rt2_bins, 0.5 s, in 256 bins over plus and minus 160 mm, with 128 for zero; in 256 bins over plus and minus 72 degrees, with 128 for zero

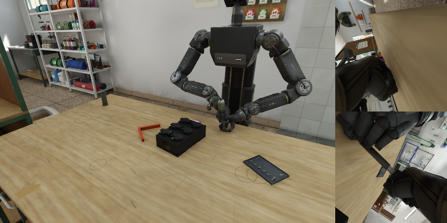R 488 108 105, 90 17 -39, -22 97 -8, 0, tips 31 55 86, 17 28 62, 5 26 63, -7 23 60, -18 23 59. L 408 103 4, 85 2 -53, -2 100 0, 0, tips 15 -32 90, 16 -47 91, 6 -38 53, -9 -36 47, -18 -35 43. Base. Camera 1338 426 577, -72 -55 -42, -59 81 -5

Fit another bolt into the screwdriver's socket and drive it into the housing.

0 130 128 135 128 128 128 255 128 128 127 128 128 128 128 128 128 128 128 128 128 128 128 128 128 128 128 128 128 243 128 129 128 128 126 128 128 129 135 128 129 133 128 130 132 128 128 128
